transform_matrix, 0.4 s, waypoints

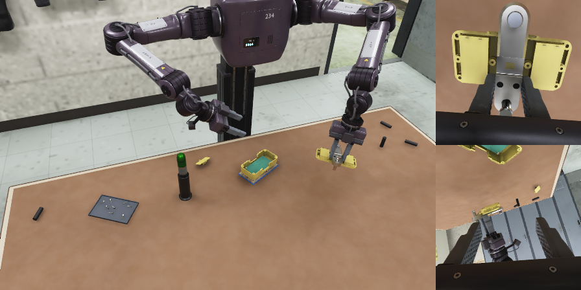R 423 -183 994, 7 83 -55, -96 19 18, 68. L 578 133 894, 10 -21 -97, 59 80 -11, 32. Base. Camera 1326 -549 1736, -72 23 -65, 31 95 -1
right matrix: -0.255 -0.965 0.065 0.423 -0.523 0.195 0.830 -0.183 -0.813 0.178 -0.555 0.994; gripper: 0.068
left matrix: -0.804 0.586 0.098 0.578 0.559 0.803 -0.208 0.133 -0.201 -0.113 -0.973 0.894; gripper: 0.032
base: 0.000 0.000 0.000

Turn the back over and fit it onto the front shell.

right matrix: -0.035 -0.999 0.019 0.397 -0.093 0.022 0.995 -0.101 -0.995 0.033 -0.094 0.964
left matrix: -0.648 0.757 0.087 0.537 0.624 0.592 -0.510 0.104 -0.437 -0.276 -0.856 0.914; gripper: 0.000
